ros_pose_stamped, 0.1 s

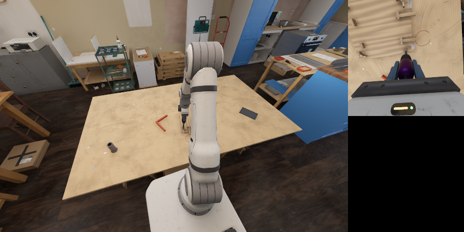R 525 -133 166, -1 -3 -100, -95 33 -1, 35. Base. Head -19 48. Camera -2 125 824, 64 -21 -74, -32 -95 0
pose: {position: {x: 0.5254, y: -0.1334, z: 0.1656}, orientation: {x: 0.581, y: -0.814, z: 0.012, w: 0.012}}
gripper: {position: 0.0345}
base: {forward: 0.0000, left: 0.0000, turn_left: 0.000}
head: {pan: -0.324, tilt: 0.836}

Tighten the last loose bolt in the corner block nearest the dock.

pose: {position: {x: 0.5246, y: -0.1330, z: 0.1613}, orientation: {x: 0.580, y: -0.814, z: 0.012, w: 0.011}}
gripper: {position: 0.0003}
base: {forward: 0.0000, left: 0.0000, turn_left: 0.001}
head: {pan: -0.321, tilt: 0.836}
